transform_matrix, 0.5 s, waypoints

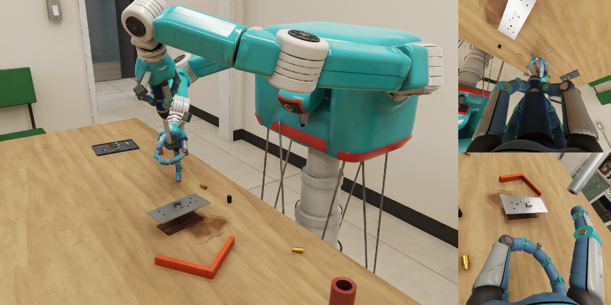R 429 -156 857, 49 71 -50, 74 -64 -20, 0, tips 0 -5 111, 76 0 122, 0 6 111, -75 0 122. L 487 -58 1070, -28 -41 -87, 96 -6 -28, 23, tips 0 17 121, 18 0 122, 0 -20 122, -19 0 122. Base. Camera 860 783 1315, -51 -77 -38, -83 55 1
right matrix: 0.463 0.739 0.490 0.429 0.272 -0.644 0.715 -0.156 0.844 -0.197 -0.499 0.857; gripper: 0.000; thumb: 0.000 -0.005 0.111; index: 0.076 0.000 0.122; middle: 0.000 0.006 0.111; ring: -0.075 0.000 0.122
left matrix: -0.065 0.958 -0.279 0.487 0.909 -0.059 -0.413 -0.058 -0.412 -0.280 -0.867 1.070; gripper: 0.023; thumb: 0.000 0.017 0.121; index: 0.018 0.000 0.122; middle: 0.000 -0.020 0.122; ring: -0.019 0.000 0.122
base: 0.000 0.000 0.000

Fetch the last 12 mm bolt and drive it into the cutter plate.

right matrix: 0.465 0.738 0.488 0.429 0.275 -0.645 0.713 -0.157 0.841 -0.198 -0.503 0.857; thumb: 0.000 0.000 0.108; index: 0.076 0.000 0.121; middle: 0.000 -0.003 0.104
left matrix: -0.167 0.945 -0.280 0.484 0.910 0.039 -0.413 -0.062 -0.380 -0.324 -0.866 1.058; gripper: 0.008; thumb: 0.000 -0.011 0.101; index: -0.019 0.006 0.091; middle: -0.002 0.017 0.091; ring: 0.020 0.005 0.088
